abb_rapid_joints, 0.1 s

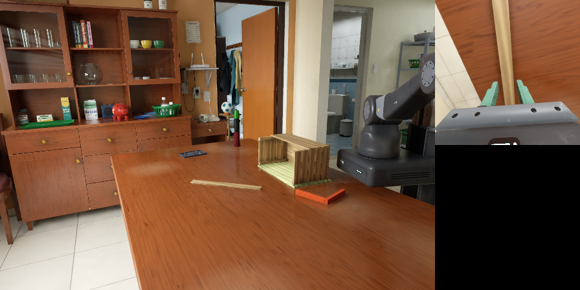R joints -74 78 31 0 71 65, 325 688 812, 0 -1 -100, 15 -99 1, 40. Torso joints 483. Base. Camera 795 1053 1210, -8 -97 -23, -100 9 -3
MoveAbsJ [-73.9,78.0,31.1,0.2,71.3,65.4], vmax, fine, tool0;
g_MoveTo 40.0;
Set_torso [483.5];
Set_base [0.0,0.0,0.0];

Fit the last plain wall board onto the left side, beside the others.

MoveAbsJ [-73.8,80.3,30.5,0.2,69.4,65.3], vmax, fine, tool0;
Set_base [-0.1,-0.1,0.0];
